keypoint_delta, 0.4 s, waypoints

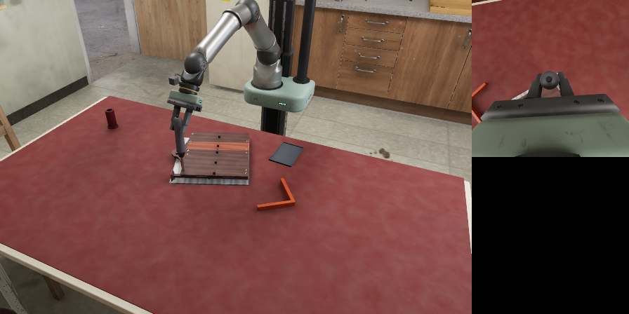R -194 637 1054, -27 81 -52, -88 0 47, 31. Base. Camera 1616, 0 58 81, 100 0 0

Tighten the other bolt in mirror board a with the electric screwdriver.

R500505499473500516527500488 B500500500
